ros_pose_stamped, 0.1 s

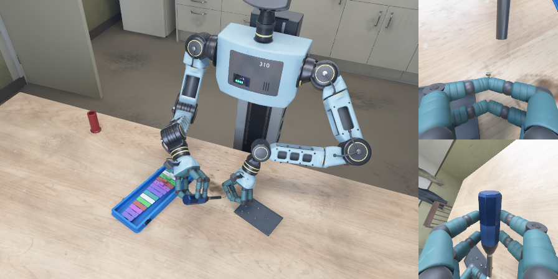R 563 -9 161, 58 68 -44, 27 -68 -68, 21, tips 19 -17 129, 19 20 131, -19 21 131, -19 -17 129. L 427 67 23, 48 -22 -85, -42 -91 0, 0, tips 18 5 108, 19 -4 108, -19 -6 108, -19 5 108. Base. Camera 1144 276 987, -68 -29 -67, -42 91 3
right_pose: {position: {x: 0.5627, y: -0.0093, z: 0.1612}, orientation: {x: -0.850, y: 0.000, z: -0.343, w: 0.400}}
right_gripper: {position: 0.0212}
right_thumb: {thumb_x: 0.0187, thumb_y: -0.0172, thumb_z: 0.1285}
right_index: {index_x: 0.0186, index_y: 0.0203, index_z: 0.1309}
right_middle: {middle_x: -0.0186, middle_y: 0.0208, middle_z: 0.1307}
right_ring: {ring_x: -0.0186, ring_y: -0.0171, ring_z: 0.1292}
left_pose: {position: {x: 0.4270, y: 0.0668, z: 0.0233}, orientation: {x: 0.940, y: -0.205, z: 0.267, w: 0.059}}
left_gripper: {position: 0.0000}
left_thumb: {thumb_x: 0.0184, thumb_y: 0.0050, thumb_z: 0.1076}
left_index: {index_x: 0.0186, index_y: -0.0043, index_z: 0.1076}
left_middle: {middle_x: -0.0186, middle_y: -0.0056, middle_z: 0.1083}
left_ring: {ring_x: -0.0186, ring_y: 0.0053, ring_z: 0.1084}
base: {forward: 0.0000, left: 0.0000, turn_left: 0.000}

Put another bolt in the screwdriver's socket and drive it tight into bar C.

right_pose: {position: {x: 0.5539, y: 0.0052, z: 0.1417}, orientation: {x: -0.855, y: 0.021, z: -0.336, w: 0.394}}
right_gripper: {position: 0.0067}
right_thumb: {thumb_x: 0.0187, thumb_y: 0.0049, thumb_z: 0.1184}
right_index: {index_x: 0.0186, index_y: -0.0182, index_z: 0.1078}
right_middle: {middle_x: -0.0186, middle_y: -0.0173, middle_z: 0.1081}
right_ring: {ring_x: -0.0186, ring_y: 0.0173, ring_z: 0.1085}
left_pose: {position: {x: 0.4267, y: 0.0660, z: 0.0234}, orientation: {x: 0.939, y: -0.205, z: 0.269, w: 0.060}}
left_thumb: {thumb_x: 0.0183, thumb_y: 0.0011, thumb_z: 0.1047}
left_index: {index_x: 0.0186, index_y: 0.0020, index_z: 0.1027}
left_middle: {middle_x: -0.0186, middle_y: 0.0023, middle_z: 0.1023}
left_ring: {ring_x: -0.0186, ring_y: -0.0026, ring_z: 0.1024}
